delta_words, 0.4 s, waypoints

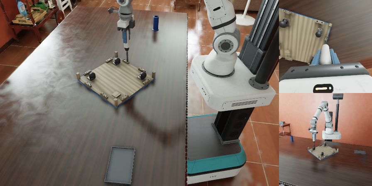R -69 605 1081, 0 100 0, 37 0 93, 30. Base. Camera 776, 0 68 73, 100 0 0

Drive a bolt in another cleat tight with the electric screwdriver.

R up 4 tipaway 0 close 30 B501500500
